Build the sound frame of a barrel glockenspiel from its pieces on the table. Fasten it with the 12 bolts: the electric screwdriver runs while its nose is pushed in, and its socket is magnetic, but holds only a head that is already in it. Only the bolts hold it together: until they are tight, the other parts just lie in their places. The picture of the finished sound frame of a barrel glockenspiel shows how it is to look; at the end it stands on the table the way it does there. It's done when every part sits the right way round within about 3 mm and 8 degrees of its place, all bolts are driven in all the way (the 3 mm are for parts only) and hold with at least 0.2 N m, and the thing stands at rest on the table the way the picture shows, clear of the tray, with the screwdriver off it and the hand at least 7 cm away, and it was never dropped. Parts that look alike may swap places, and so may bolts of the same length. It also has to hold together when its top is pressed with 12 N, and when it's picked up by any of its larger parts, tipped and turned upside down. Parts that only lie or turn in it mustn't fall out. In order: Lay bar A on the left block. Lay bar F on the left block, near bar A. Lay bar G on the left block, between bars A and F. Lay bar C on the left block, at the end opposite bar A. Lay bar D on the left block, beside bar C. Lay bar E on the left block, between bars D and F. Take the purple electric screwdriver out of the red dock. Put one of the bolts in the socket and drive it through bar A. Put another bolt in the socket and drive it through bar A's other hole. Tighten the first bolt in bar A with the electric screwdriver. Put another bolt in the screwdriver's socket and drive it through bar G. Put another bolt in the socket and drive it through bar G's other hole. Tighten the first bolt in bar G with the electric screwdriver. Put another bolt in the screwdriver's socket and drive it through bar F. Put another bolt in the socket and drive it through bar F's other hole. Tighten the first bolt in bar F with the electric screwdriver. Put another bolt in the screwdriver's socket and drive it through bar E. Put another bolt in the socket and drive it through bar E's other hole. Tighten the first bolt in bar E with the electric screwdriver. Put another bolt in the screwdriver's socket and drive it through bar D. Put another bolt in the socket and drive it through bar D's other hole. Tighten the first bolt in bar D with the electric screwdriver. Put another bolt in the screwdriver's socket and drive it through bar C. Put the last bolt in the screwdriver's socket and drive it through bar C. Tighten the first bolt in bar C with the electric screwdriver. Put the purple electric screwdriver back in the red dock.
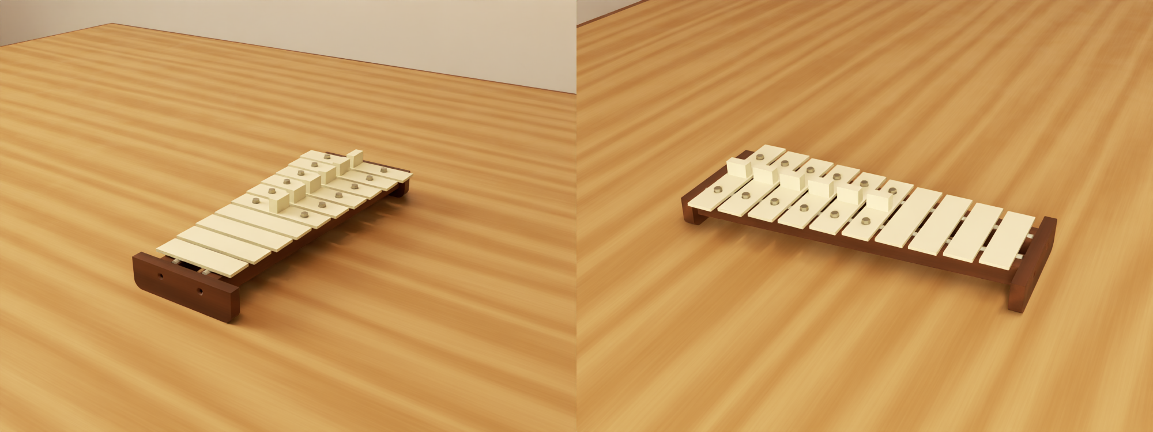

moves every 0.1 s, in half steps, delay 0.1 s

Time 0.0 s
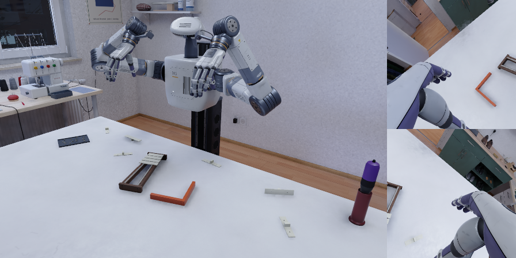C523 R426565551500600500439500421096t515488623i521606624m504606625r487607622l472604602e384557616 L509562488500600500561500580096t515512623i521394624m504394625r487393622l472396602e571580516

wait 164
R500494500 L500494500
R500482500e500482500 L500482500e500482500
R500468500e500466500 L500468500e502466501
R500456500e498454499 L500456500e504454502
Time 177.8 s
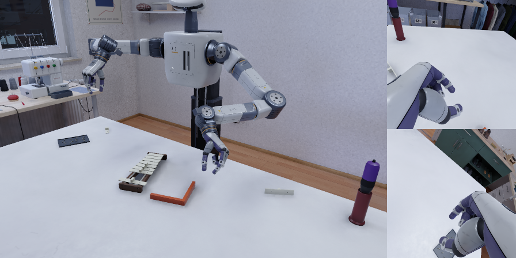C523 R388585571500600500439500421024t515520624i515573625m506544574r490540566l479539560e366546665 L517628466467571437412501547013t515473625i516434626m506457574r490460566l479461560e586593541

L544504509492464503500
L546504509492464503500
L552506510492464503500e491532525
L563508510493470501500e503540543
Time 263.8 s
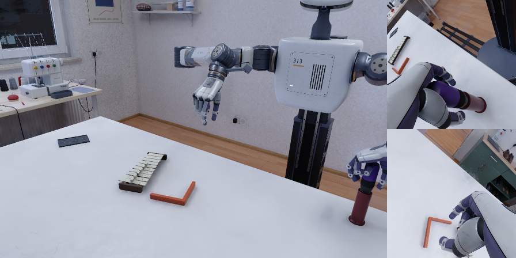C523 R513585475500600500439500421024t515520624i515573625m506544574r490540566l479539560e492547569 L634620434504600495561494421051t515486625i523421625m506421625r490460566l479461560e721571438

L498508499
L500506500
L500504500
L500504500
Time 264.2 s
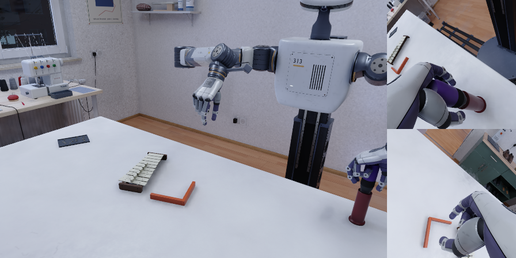C523 R513585475500600500439500421024t515520624i515573625m506544574r490540566l479539560e492547569 L633621433504600495561494421051t515486625i523421625m506421625r490460566l479461560e720572439

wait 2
Lt500499499
hold
L501502498
hold
L500502500
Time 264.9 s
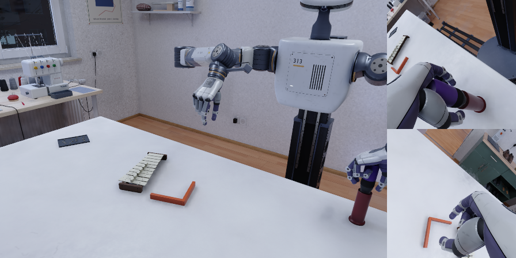C523 R513585475500600500439500421024t515520624i515573625m506544574r490540566l479539560e492547569 L633622433504600495561494421050t515485624i523421625m506421625r490460566l479461560e720572439

L500502500
L500504500
L500504500
L499504502
hold
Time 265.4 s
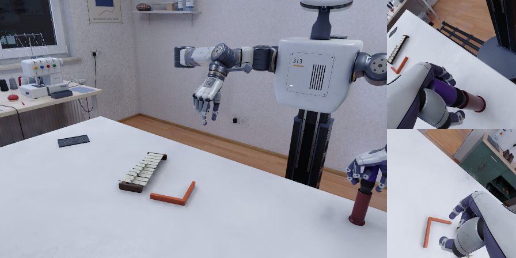C523 R513585475500600500439500421024t515520624i515573625m506544574r490540566l479539560e492547569 L633622433504600495561494421050t515485624i523421625m506421625r490460566l479461560e720572439

L500504500t500501501
hold
hold
L500500500
hold
Lt500499500
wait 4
Lt500499499
L501502498
L501504498
hold
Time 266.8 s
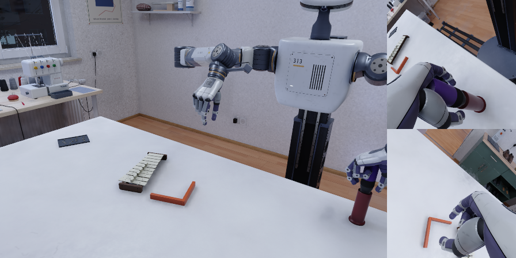C523 R513585475500600500439500421024t515520624i515573625m506544574r490540566l479539560e492547569 L633622433504600495561494421050t515485624i523421625m506421625r490460566l479461560e720572439

L502506501i500501500m500501500
Li500505500m500505500
hold
Li500505500m500505500
Li500504500m500505500
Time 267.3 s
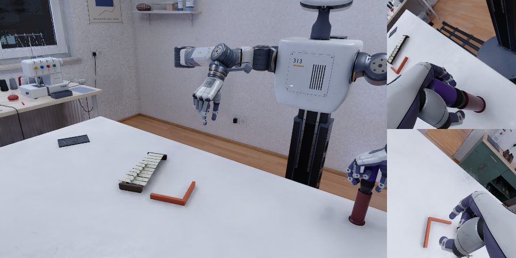C523 R513585475500600500439500421024t515520624i515573625m506544574r490540566l479539560e492547569 L633623434504600495561494421045t515485624i523425625m506425625r490460566l479461560e720572439

Li500504500
Li500504500m500504500
Li500504500m500504500
Li500504500m500504500
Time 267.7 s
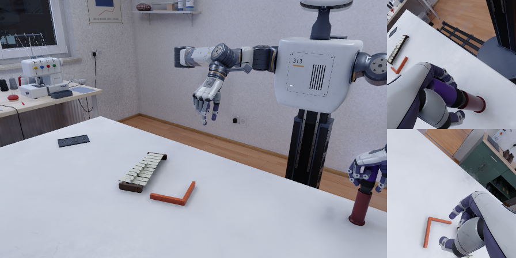C523 R513585475500600500439500421024t515520624i515573625m506544574r490540566l479539560e492547569 L633623434504600495561494421041t515485624i523430625m506430625r490460566l479461560e720572439

Li501500500m500504500
Li500499500m500505500
Lt500491500i500504499m500503499
Lt501478496i499511497m500508496r500500498l500500498
Lt503466491i498517495m500514493r500500497l501500497
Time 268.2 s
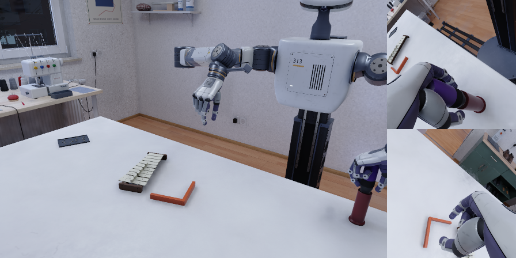C523 R513585475500600500439500421024t515520624i515573625m506544574r490540566l479539560e492547569 L633623434504600495561494421035t515482624i524431625m506433625r490460566l479461560e720572439

Lt503470491i498517495m499516493
Lt503470490i497519494m499519492r500500497l501499497
Li497519494r500500497
Lt503470490m500518493l500500498
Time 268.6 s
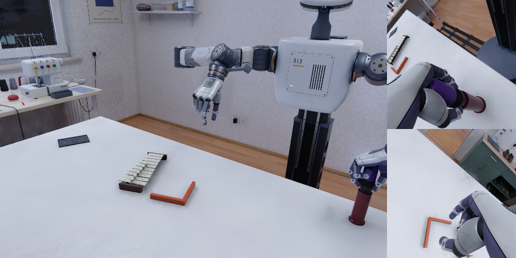C523 R513585475500600500439500421024t515520624i515573625m506544574r490540566l479539560e492547569 L633623434504600495561494421028t515477624i524433625m505435625r490460562l479460556e720572439

Lr500500497l500500498
L502502496l500500498
L502490496r500499497l500499498
L502474496l500499498
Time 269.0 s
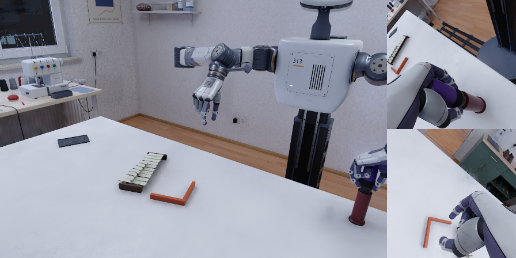C523 R513585475500600500439500421024t515520624i515573625m506544574r490540566l479539560e492547569 L633623434504600496561494421028t515477624i523433625m506435625r491460559l479460554e720572439

L502452496
L500434500t503469489r499499498l500499498
L501422503i498518494
L502418501r499499499
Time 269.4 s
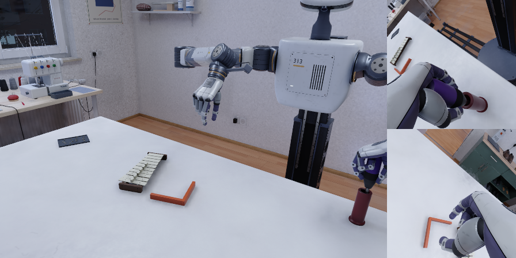C523 R514585475500600500439500421024t515520624i515573625m506544574r490540566l479539560e492547569 L634612433504600495561494421028t515478624i523434625m506436625r490459557l479459551e721568437

L502414501502500501500r500498499
L500416500
L486422496
L469432491
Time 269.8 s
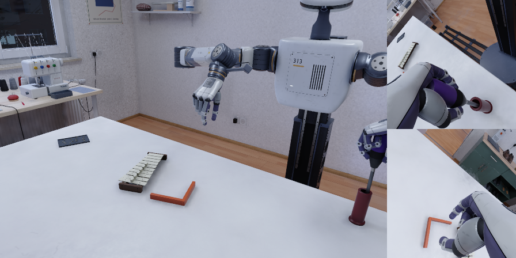C523 R514585475500600500439500421024t515520624i515573625m506544574r490540566l479539560e492547569 L634594433503600496561495421028t515478624i524434625m506436625r490457556l478459551e717566434

L447454481
L432476475
L431490474
L441494476
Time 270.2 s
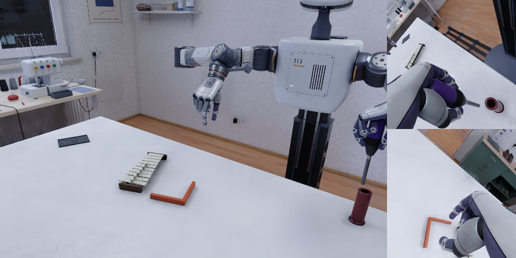C523 R513585474500600500439500421024t515520624i515573625m506544574r490540566l479539560e492547569 L622586429503600496561495421028t515478624i524434625m506436625r490457556l478459551e700573426

L454496480
L465498485
L474500489
L484498493
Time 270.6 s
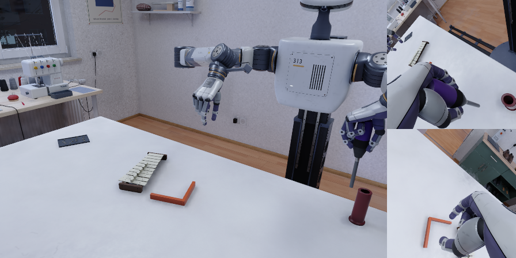C523 R513585475500600500439500421024t515520624i515573625m506544574r490540566l479539560e492547569 L613585425504600496561495421028t515478624i524434625m506436625r490457556l478459551e690575423

L491498496
hold
hold
L500498500
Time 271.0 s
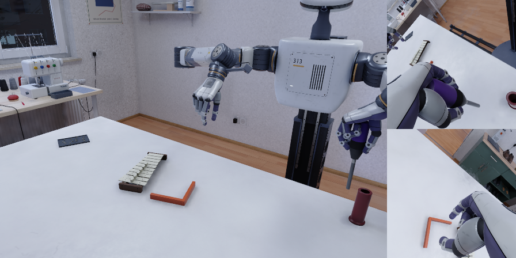C523 R514585475500600500439500421024t515520624i515573625m506544574r490540566l479539560e492547569 L611586424503600496561495421028t515478624i524434625m506436625r490457556l478459551e689575422

hold
hold
hold
Lt502468489
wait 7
Lm500517492
hold
hold
hold
hold
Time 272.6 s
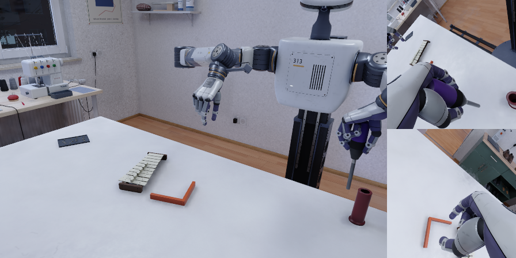C523 R513585475500600500439500421024t515520624i515573625m506544574r490540566l479539560e492547569 L611586424503600496561495421028t515478624i524434625m507436625r490457556l478459551e689575422

hold
Lt503468489
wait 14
Lt503468489
hold
hold
hold
hold
hold
hold
hold
hold
hold
hold
hold
hold
B500497501
Lt504468489 B500492502
B500486502
B500480503
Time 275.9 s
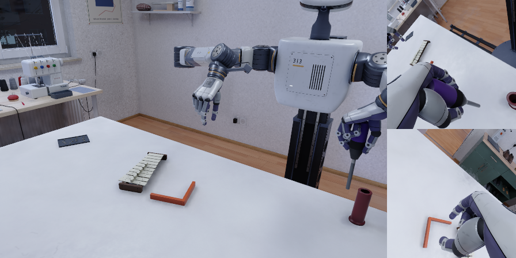C523 R512585475500600500439500421024t515520624i515573625m506544574r490540566l479539560e489547570 L610586425503600496561495421028t516478624i524434625m507436625r490457556l478459551e687575424

Lt503468489 B500475505
B500470506
B500464507
B499459508
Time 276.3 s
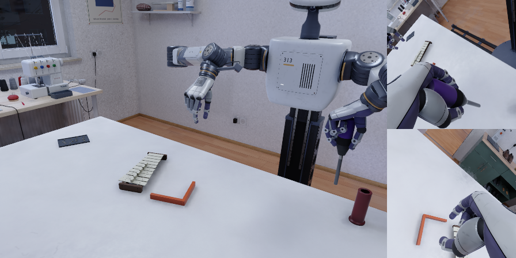C523 R504585481500600500440500420024t515520624i515573625m506544574r490540566l479539560e478547576 L602586432503600496562495422028t516478624i524434625m507436625r490457556l478459551e679575433

L497496503 B499455509
B499451509
B498447510
B497442511
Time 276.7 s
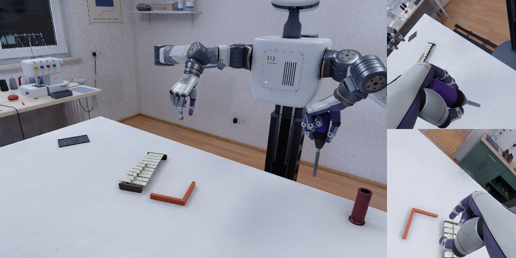C523 R490585490500600500443500418024t515520624i515573625m506544574r490540566l479539560e461547585 L589586444503600496564495424028t516478624i524434625m507436625r490457556l478459551e665575448

Lt502468489 B497439512
B497435512
B495433513
B494431513
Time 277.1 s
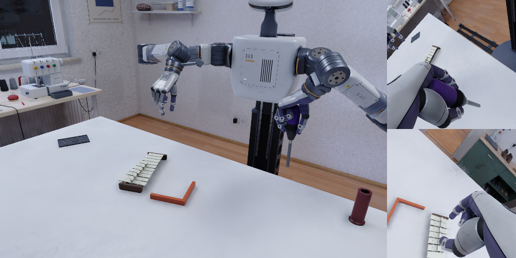C523 R471585502500600500446500416024t515520624i515573625m506544574r490540566l479539560e438547597 L572586460504600496567495426028t516478624i524434625m507436625r490457556l478459551e648575468

B494429514
B493428514
B492426514
B491427514
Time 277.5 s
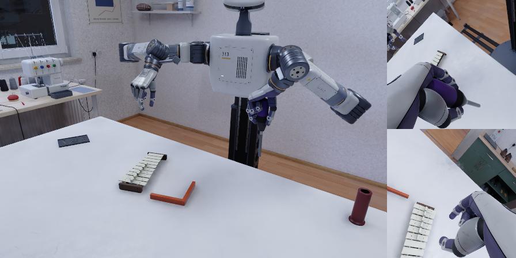C523 R450585517500600500449500414024t515520624i515573625m506544574r490540566l479539560e413547610 L552586479504600497570495429028t516478624i524434625m507436625r490457556l478459551e628575490

B490427514
B490428514
B489429513
B488431513
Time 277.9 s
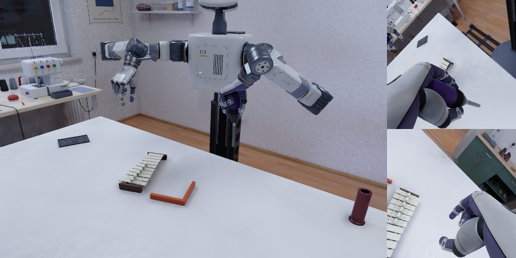C523 R428585532500600500453500412024t515520624i515573625m506544574r490540566l479539560e388547624 L532585498504600497573495432028t516478624i524434625m507436625r490457556l478459551e607575513

B488432513
B488435513
B488438512
B488441512
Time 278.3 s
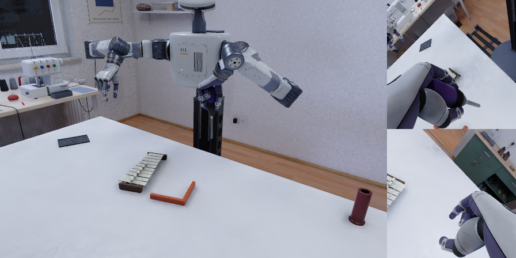C523 R408585546500600500456500410024t515520624i515573625m506544574r490540566l479539560e364547636 L513585517504600497576495435028t516478624i524434625m507436625r490457556l478459551e588575534

B488445511
B488448510
B489453509
B490457508
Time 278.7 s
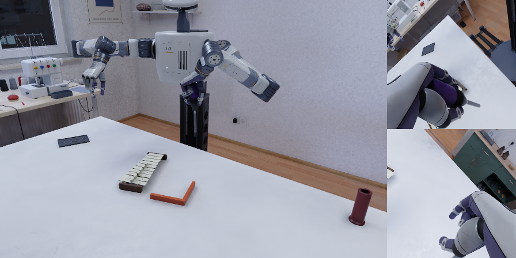C523 R392585558500600500459500409024t515520624i515573625m506544574r490540566l479539560e346547646 L498585532504600497578495437028t516478624i524434625m507436625r490457556l478459551e573575550

B491461508
Li497517495 B491466507
B492473506
B494477504
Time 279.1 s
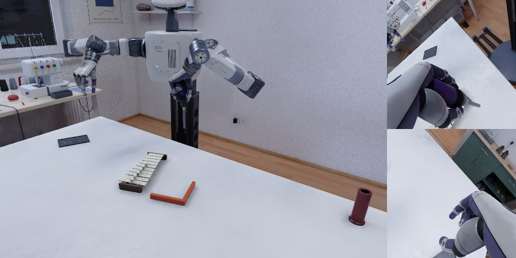C523 R380585566500600500461500408024t515520624i515573625m506544574r490540566l479539560e334547652 L487585542504600497579495439028t516478624i524434625m507436625r490457556l478459551e563575562

Li497517494 B496483503
B497488502
B498493502
hold
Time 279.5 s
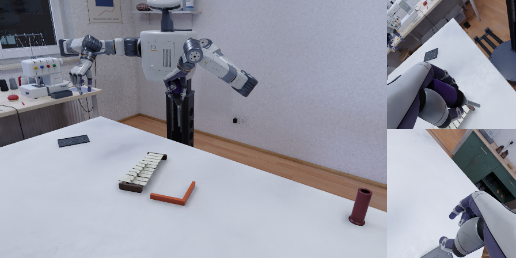C523 R376585569500600500462500407024t515520624i515573625m506544574r490540566l479539560e330547655 L483585546504600497580495440028t516478624i524434625m507436625r490457556l478459551e559575566

hold
hold
hold
hold
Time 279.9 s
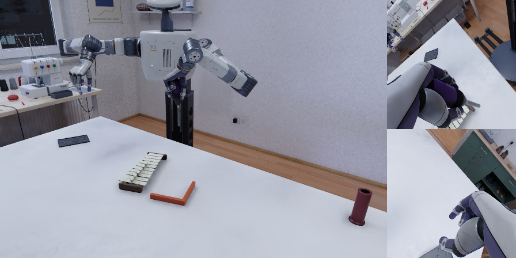C523 R376585569500600500462500407024t515520624i515573625m506544574r490540566l479539560e330547655 L483586546504600497580495440028t516478624i524434625m507436625r490457556l478459551e559575566

hold
hold
hold
hold
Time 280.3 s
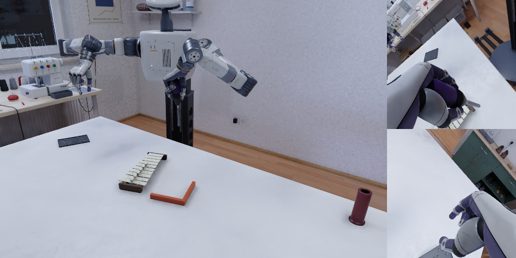C523 R376585569500600500462500407024t515520624i515573625m506544574r490540566l479539560e330547655 L483585547504600497580495440028t516478624i524434625m507436625r490457556l478459551e559575566

hold
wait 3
Rt500499501i500502501
Rt500492502i500511502
Rt500480501i500519501
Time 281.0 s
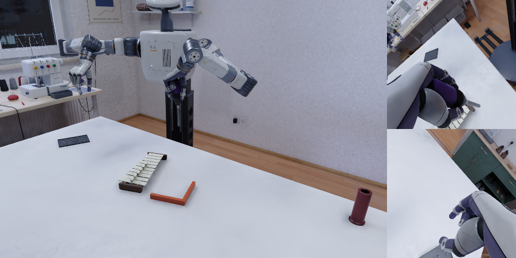C523 R376585569500600500462500407027t515518625i515577626m506544574r490540566l479539560e330547655 L483586547504600497580495440028t516478624i524434625m507436625r490457556l478459551e559575566

Rt500473499i500526498
Rt500476497i500522497
Rt500485497
hold
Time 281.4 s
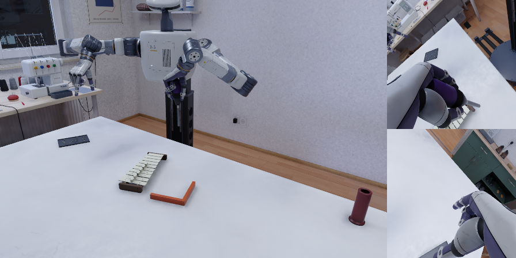C523 R376585569500600500462500407069t515490624i515604624m506544574r490540566l479539560e330547655 L483586547504600497580495440028t516478624i524434625m507436625r490457556l478459551e559575566

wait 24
Lt502468489
hold
hold
hold
hold
hold
hold
hold
hold
hold
hold
hold
hold
hold
hold
hold
hold
hold
hold
hold
R500496500t500512501i500487501
R499486502498496499500t500516501i500484500
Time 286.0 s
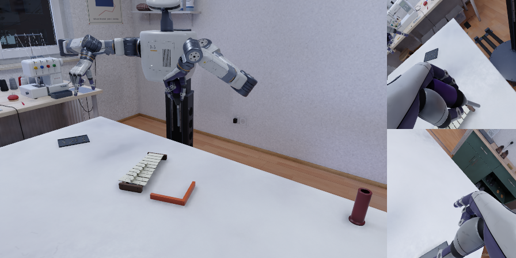C523 R376585569500600500462500407071t515488623i515605624m506544574r490540566l479539560e330547655 L483586547504600497580495440028t516478624i524434625m507436625r490457556l478459551e559575566

R497476503499490497500t500515499i500485497
R489470504498480495500t500510494i500487486
R483472504497474492500t500511487i501488484
R478478506498470490500t500510484i501490487
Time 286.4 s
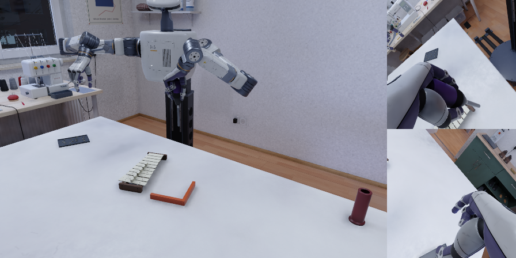C523 R375580570503600499472500404042t515507621i515582617m506544574r490540566l479539560e328546660 L483586547504600497580495440028t516478624i524434625m507436625r490457556l478459551e559575566

R473482506499466488500t501510487i502490494
R471488507499464488500t501512494i501490499
R466496507499464488500t501510498i501488500
R464502508500466489500t501511499i501488500
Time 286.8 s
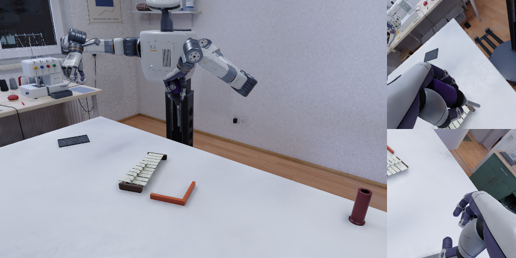C523 R369577571511599500497500400021t516520607i517570608m506544574r490540566l479539560e327547669 L483585547504600497580495440028t516478624i524434625m507436625r490457556l478459551e559575566

R464508508500466489500i501490500
R464514508500466489500t501505500i501495500
R459522508502466490500t500506500i500497500
R459528508502464490500t500507500
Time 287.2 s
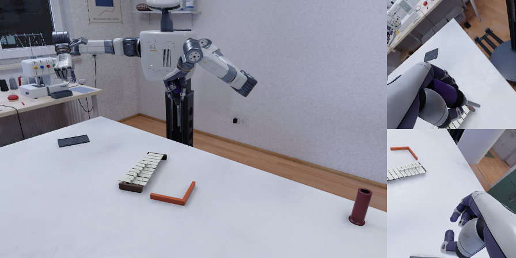C523 R362579573518598504522500403007t517530606i518559608m506544574r490540566l479539560e327549672 L483586547504600497580495440028t516478624i524434625m507436625r490457556l478459551e559575566

R458534510502464490500t500499499i501495498
R457542509504466491500t501504496i502490495m500500498r500501498l500500498
R452554510506466492500t502510493i503486491m500500497r500500497e502514475
R448568508506466492500t501513494i502488493m500500497l501500497
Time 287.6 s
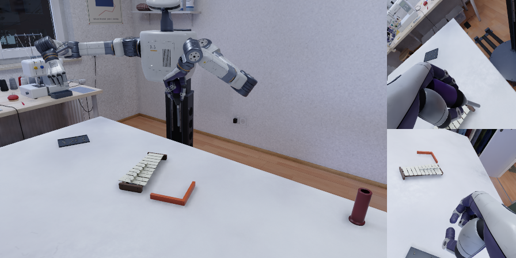C523 R352587575523596513547500412000t518534604i520552605m506544573r490540565l479539559e327553669 L483585547504600497580495440028t516478624i524434625m507436625r490457556l478459551e559575566

R447576507503470493500t499495503i498508504m500499500r501500500l501500500
R448584510502482495500t499499502m500500502r500500502l500500502
R451586511t499498502i498508504m500500503r500500502l500500502
R457592509t500501502r500500502l500500502
